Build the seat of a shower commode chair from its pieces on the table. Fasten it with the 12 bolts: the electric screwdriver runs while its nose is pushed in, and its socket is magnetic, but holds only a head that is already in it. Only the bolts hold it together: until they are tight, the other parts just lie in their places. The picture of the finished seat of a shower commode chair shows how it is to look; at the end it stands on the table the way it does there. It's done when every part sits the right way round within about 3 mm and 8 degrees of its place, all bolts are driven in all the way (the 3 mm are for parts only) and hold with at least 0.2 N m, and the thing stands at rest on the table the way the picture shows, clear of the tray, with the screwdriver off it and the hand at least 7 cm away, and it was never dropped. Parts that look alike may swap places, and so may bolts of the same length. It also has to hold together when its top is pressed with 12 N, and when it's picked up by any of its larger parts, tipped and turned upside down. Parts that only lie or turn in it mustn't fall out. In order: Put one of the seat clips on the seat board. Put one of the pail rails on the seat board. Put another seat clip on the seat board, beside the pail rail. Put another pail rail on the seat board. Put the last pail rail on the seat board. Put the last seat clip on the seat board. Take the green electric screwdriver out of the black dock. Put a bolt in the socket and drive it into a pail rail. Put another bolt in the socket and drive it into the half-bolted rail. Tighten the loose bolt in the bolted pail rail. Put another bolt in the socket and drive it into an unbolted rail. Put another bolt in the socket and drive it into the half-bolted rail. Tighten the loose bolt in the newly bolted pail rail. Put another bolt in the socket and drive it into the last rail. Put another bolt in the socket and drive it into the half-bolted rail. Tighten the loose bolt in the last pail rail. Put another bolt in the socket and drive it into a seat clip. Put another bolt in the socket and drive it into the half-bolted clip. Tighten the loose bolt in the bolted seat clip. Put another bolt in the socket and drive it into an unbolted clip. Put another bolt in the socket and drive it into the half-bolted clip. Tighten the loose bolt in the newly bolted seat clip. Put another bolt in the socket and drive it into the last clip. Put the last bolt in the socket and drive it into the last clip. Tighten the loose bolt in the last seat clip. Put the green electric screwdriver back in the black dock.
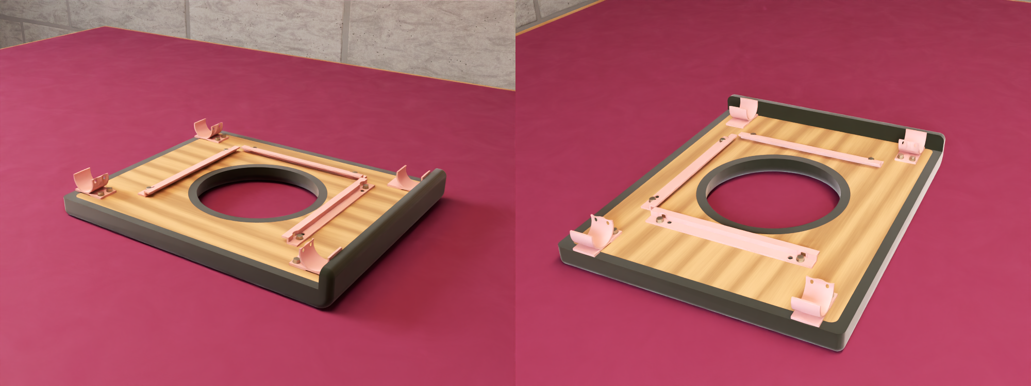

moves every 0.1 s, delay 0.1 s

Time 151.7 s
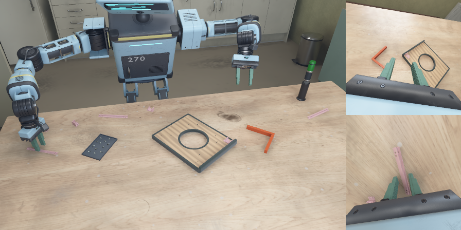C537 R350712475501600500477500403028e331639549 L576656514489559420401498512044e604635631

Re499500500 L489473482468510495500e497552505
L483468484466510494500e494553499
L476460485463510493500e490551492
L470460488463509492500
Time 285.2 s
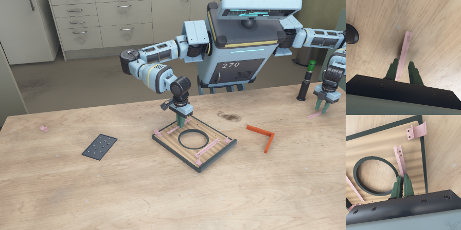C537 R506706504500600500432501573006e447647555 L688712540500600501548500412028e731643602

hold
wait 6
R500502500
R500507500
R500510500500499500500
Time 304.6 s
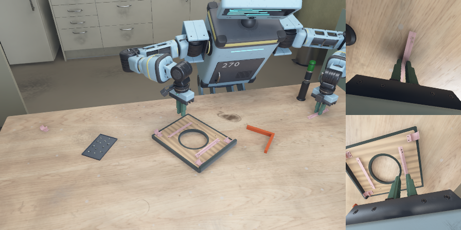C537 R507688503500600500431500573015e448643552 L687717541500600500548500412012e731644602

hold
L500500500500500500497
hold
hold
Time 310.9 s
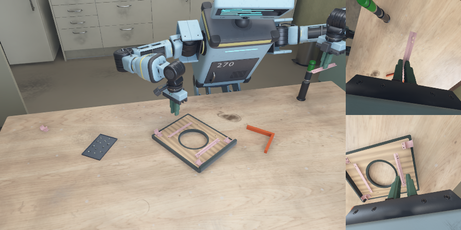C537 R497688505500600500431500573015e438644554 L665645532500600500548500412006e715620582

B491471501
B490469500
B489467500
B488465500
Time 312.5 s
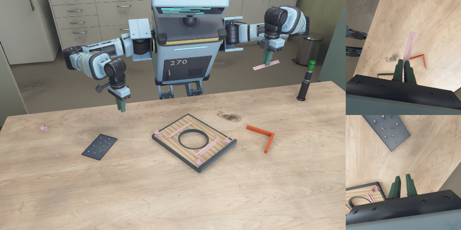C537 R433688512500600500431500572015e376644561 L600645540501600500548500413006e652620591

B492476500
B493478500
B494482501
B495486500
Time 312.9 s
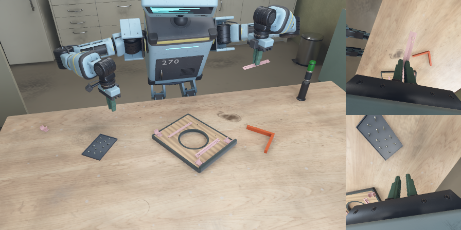C537 R424688513500600500431501572015e366644562 L592645542501600500549500413006e642620592

B497489500
B498493500
hold
hold
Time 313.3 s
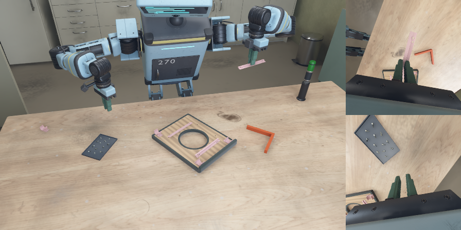C537 R421688514500600500431501572015e362644563 L589645542501600500548500413006e639620593

hold
hold
hold
hold
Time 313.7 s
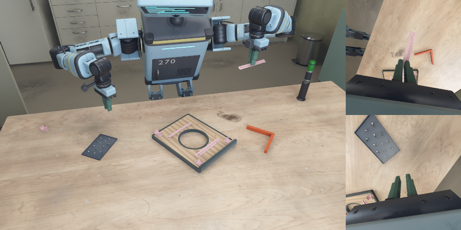C537 R421688514500600500431500572015e363644563 L589645542500600500549500413006e639620593

hold
hold
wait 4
L497503498500498500500
L493507495500494500500
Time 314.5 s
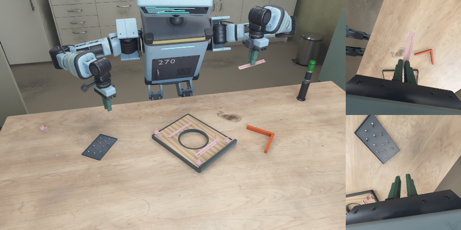C537 R421688514500600500431500572015e362644563 L588646542500600500551500414006e639620592

L486514490500487500500
L479522485500480500500
L473529481500475500500
L470531479499472500500
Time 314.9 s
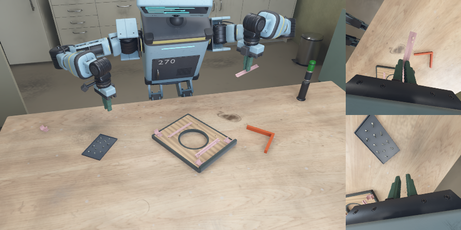C537 R421688514500600500431500572015e362644562 L579656535501600501575500434006e636621585

L470531478499471500500e485501473
L471530478499470501500
L472531479500470501500
L471532479500471500500
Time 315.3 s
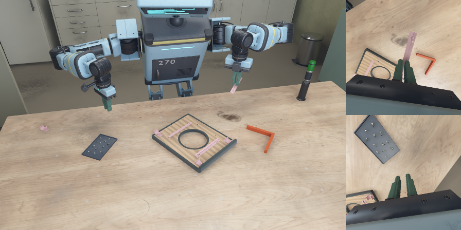C537 R421688514500600500431500572015e362644562 L566670525500600501596500472006e629623572

L471532478499471500500
L470531477499471500500
L471531478499471500500
L472530480499471500500e476508476
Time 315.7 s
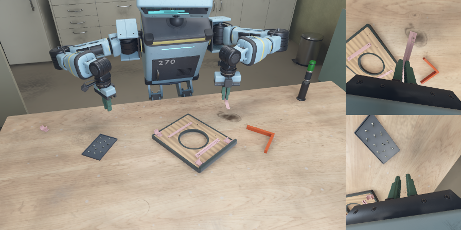C537 R421688514500600500431500572015e362644562 L555682517501600501600499510006e619627560

L472530481500471501500
L472531480500471501500
L472532480499471500500
L472532480499472500500
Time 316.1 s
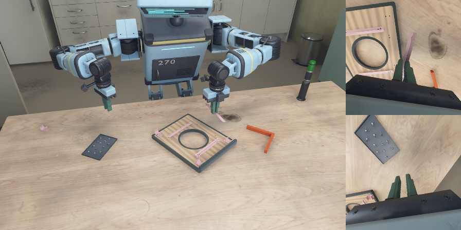C537 R421688514500600500431500572015e362644562 L541697507500600500583499555006e607632550

L478528485499478500500
L488523492500487500500
L495516496
L499510499500499500500
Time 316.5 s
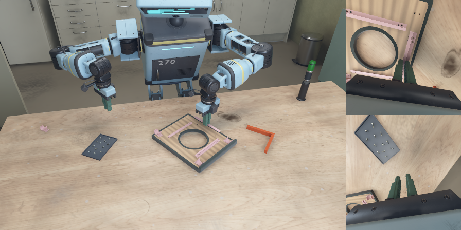C537 R421688514500600500431500572015e362644562 L536706504500600501573499568006e600638546

L500505500
hold
hold
hold
hold
L500500500
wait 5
L500502499
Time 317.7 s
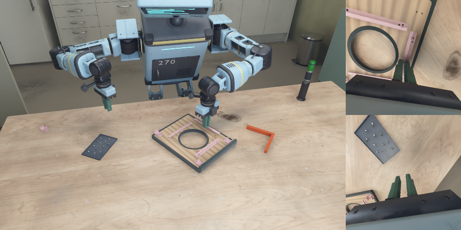C537 R421688514500600500431500572015e362644562 L536707504500600500573499568006e600639546

L500505498
L500507498
L500508498
L500507498
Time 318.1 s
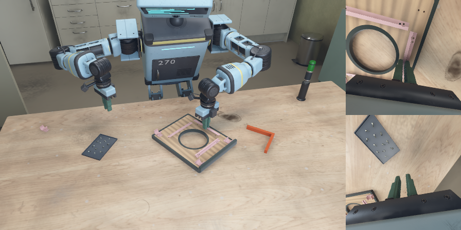C537 R421688514500600500431500572015e362644562 L536709503500600500573499568006e599640545

L500506499
L500504499
L500503499
L500502500e499498500
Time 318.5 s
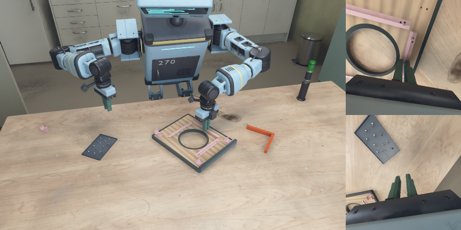C537 R421688514500600500431500572015e362644562 L536711503500600500573499569006e599641545

L500502500
L500502500
L499502500
hold
hold
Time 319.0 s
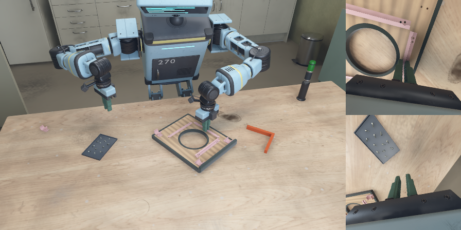C537 R421688514500600500431500572015e362644563 L536712503501600501573499568006e598641545

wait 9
L499502499500499501500
L498502499
L497502499
hold
hold
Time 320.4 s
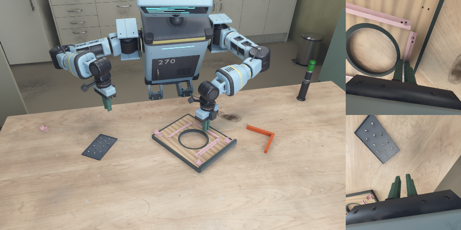C537 R421688514500600500431500572015e362644563 L536712502500600501572499569006e598641545

hold
hold
hold
hold
hold
hold
hold
hold
hold
L499501500
hold
hold
hold
hold
hold
hold
hold
hold
hold
hold
hold
L500501500
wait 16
L500500500500500500514
L500500500500500500509
hold
hold
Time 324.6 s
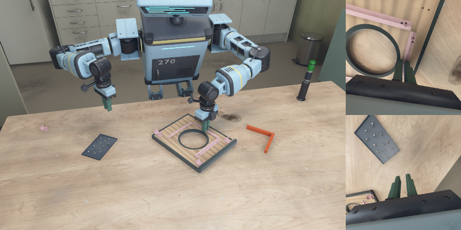C537 R421688514500600500431500572015e362644563 L536712503500600501572500569006e598641545

hold
hold
hold
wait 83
R497500500500498500529 L500498500
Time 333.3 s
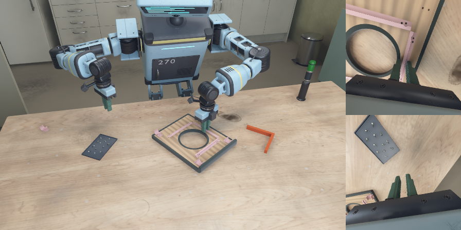C537 R421688514500600500431500572015e362644563 L536712503500600501572500569015e598641545

R491501500500494500500 L500493501
R479503500500486500500 L500485501
R467505501500478500500 L502476501500499500500
R458507501500472500500 L509475505500495500500
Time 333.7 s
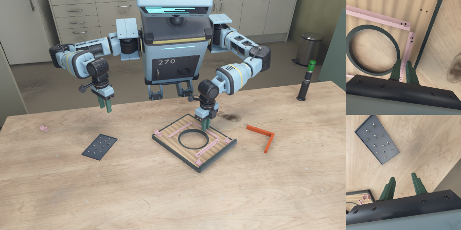C537 R415689514500600500421500561044e360641569 L536708503500600500572500569015e599638545

R453509500500469500500 L520480513500490500500
R451509499500468500500 L530486520500485500500
R450507500500468500500 L536489525501482500500
R450506501499467500500 L537491528501481500500e536491527
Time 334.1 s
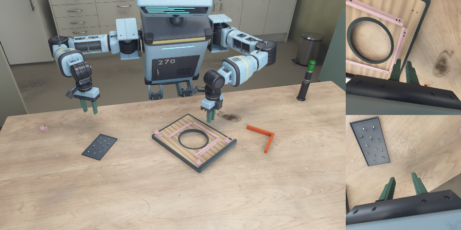C537 R395693513500600500402500520044e356635582 L546699509500600500559500580015e612634553

R451506501499467500500 L536492528500481500500
R451507500500467500500 L536492528500481500500
R451508498500468500500 L537490527501480500500
R452510498500468500500 L537491528501480500500
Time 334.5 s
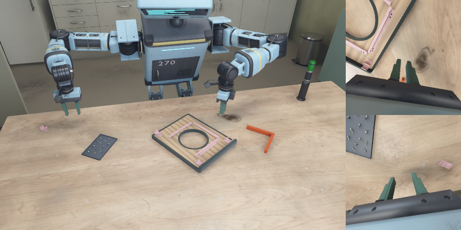C537 R374695513501600500404501472044e356632589 L561696521499600500534501594015e626632567

R453508498499467501500 L536491528501481499500e527495538
R453507498499467501500 L535492527501481499500
R452507498500467500500 L535492526500481500500
R455510498500470500500 L534492525500482500500
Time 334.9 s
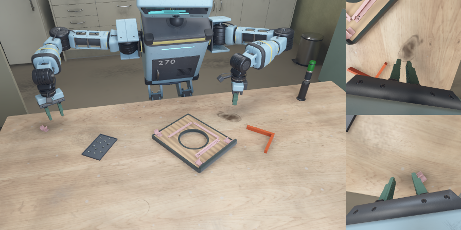C537 R350699512501600499432500427044e356631589 L579691535500600500502500600015e637631585

R460513500500474501500 L530490522501484500500
R471516501500481501500 L523492517501488500500
R486518499500490500500 L515495510500493500500
R496516499 L507497505500496499500
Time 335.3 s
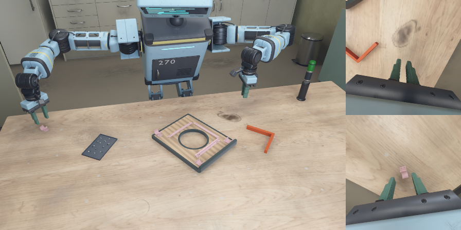C537 R338705512501600499454500411044e356633586 L588688542499600500484500599015e642632598

R500512500500499501500 L503499502
R501507500
hold
hold
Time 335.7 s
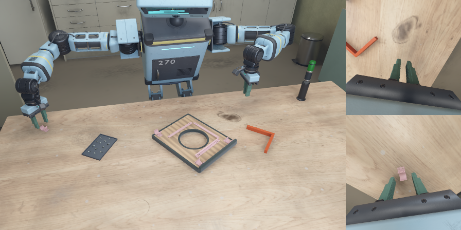C537 R338709512500600500456500410044e356634585 L590688543500600500482500598015e643632599

hold
hold
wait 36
R501505502
R502510503
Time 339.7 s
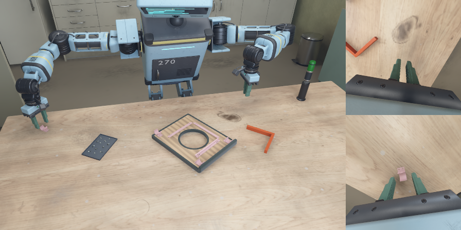C537 R338711513500600500456500410044e356634585 L590688543500600500482500598015e643632599

R502513503
R501512502499500499500
R501512501
R500511501500500500500
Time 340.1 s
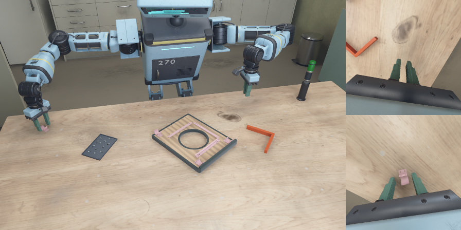C537 R339716513501600499456500410044e356634585 L590688543500600500482500598015e643632599

R500507500
hold
R500500500
R500500500500500500494
hold
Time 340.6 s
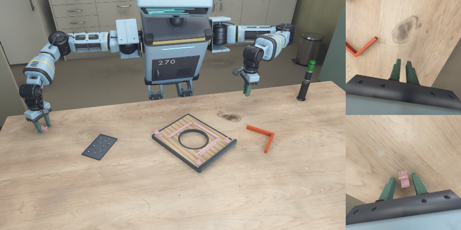C537 R339717513501600499456500410044e356635584 L590688543500600500482500598015e643632599

R500500500500500500494
R500500500500500500494
R500500500500500500494
R500500500500500500494
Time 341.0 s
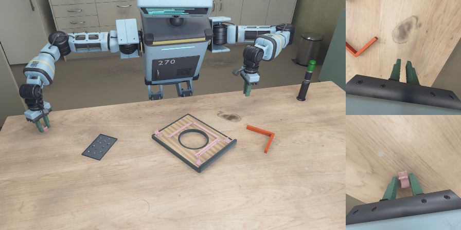C537 R339717513501600499456500410030e356635584 L590688543500600500482500598015e643632599

R500500500500500500494
R500500500500500500494
R500500500500500500494
R500500500500500500494
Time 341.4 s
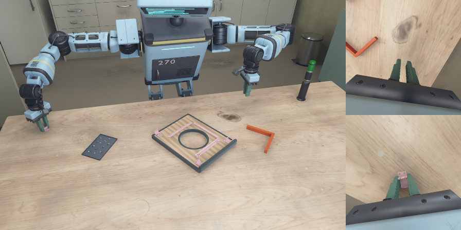C537 R339717513501600499456500410021e356635584 L590688543500600500482500598015e643632599

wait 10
R500497501
R500492501
R500482501e499499507
R501471500 Le500496500
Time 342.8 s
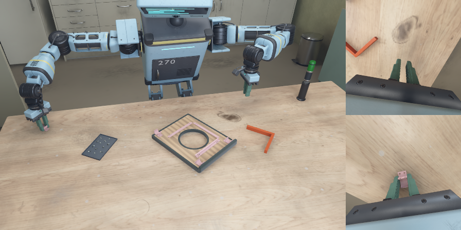C537 R339715514501600499456500410021e356634586 L590688543500600500482500598015e643632599

R506468501e499494510
R513472502500501500500
R526484503
R538491504500502500500
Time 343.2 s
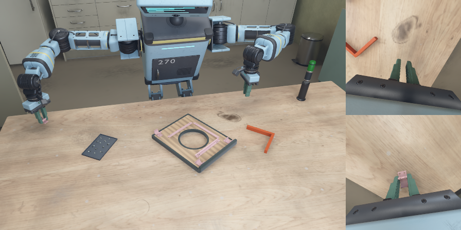C537 R343702514500600499455499411021e355631590 L590688543500600500482500598015e643632599

R547499505501503500500
R551501504500503500500
R551502504500503499500
R548502505500503499500e500504498
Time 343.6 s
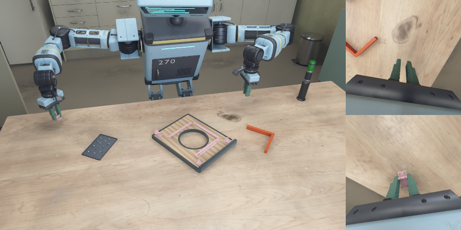C537 R366702516500600499451499413021e356629592 L590688543500600500482500598015e643632599

R547500504500503499500 Le500497500
R548498503500503500500e500506491
R549498503500503500500
R550499502501502500500
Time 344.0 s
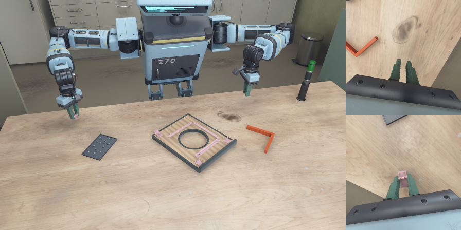C537 R386702518500600499447499415021e356632588 L590688543500600500482500598015e643632599

R550498502501503499500
R550499502500503499500
R550500503500503500500
R550502503500503500500
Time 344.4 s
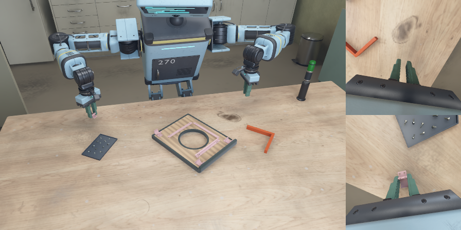C537 R408701519500600499444499417021e357638578 L590688543500600500482500598015e643632599

R550503504500503500500
R549501506500503500500
R549500507500503499500e517519462
R548499506500502499500 Le500497500
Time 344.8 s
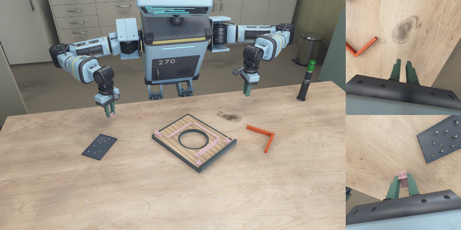C537 R427702521500600499441499420021e363647562 L590688543500600500482500598015e643633599

R550500505500502500500e527521458
R552502505500503500500
R552504506501503500500
R550500504500503500500
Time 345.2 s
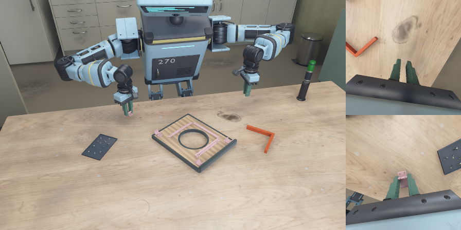C537 R449702524501600499437500422021e377657544 L590688543500600500482500598015e643632599

R548500504500503500500e542514463
R547498504500503499500
R548497504500503499500e545502468
R550497505500503500500e548493469
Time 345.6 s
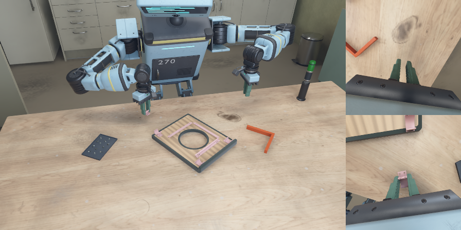C537 R469701526501600500434500425021e396661529 L590688543500600500482500598015e643632599

R551498504500503500500e550486471
R550498503
R550499503500502499500
R551500503500503499500
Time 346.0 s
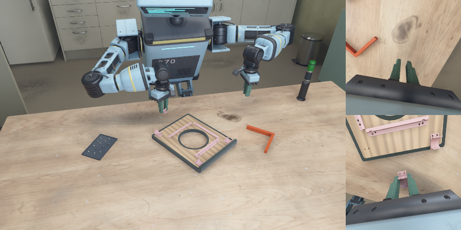C537 R491701528501600500431500427021e418658518 L590688543500600500482500598015e643632599

R551501502500503500500e553499491
R550500502500503500500
R539503503e538488496
R522510502499501499500
